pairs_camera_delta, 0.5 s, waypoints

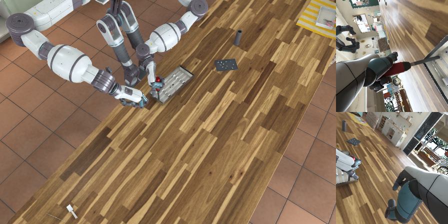R -170 -31 1400, 0 52 86, 100 7 -4, 17, tips 25 32 133, 26 85 135, 9 55 93. L 2 -148 1599, 87 45 20, 30 -81 50, 0, tips 83 -118 98, 32 -40 86, 7 -40 76. Base. Camera 1469, 0 -51 -86

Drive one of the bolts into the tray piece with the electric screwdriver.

R: position x=+0 y=-1 z=+0 thumb thumb_x=+0 thumb_y=+0 thumb_z=+0 index index_x=+0 index_y=+0 index_z=+0 middle middle_x=+0 middle_y=-1 middle_z=+0 | L: position x=+2 y=+0 z=+0 rotation rx=-0.1 ry=-0.1 rz=-0.2 thumb thumb_x=+0 thumb_y=+1 thumb_z=+1 index index_x=+0 index_y=-2 index_z=-7 middle middle_x=-1 middle_y=-7 middle_z=-6 | base forward=+0 left=-1 turn_left=+0.0
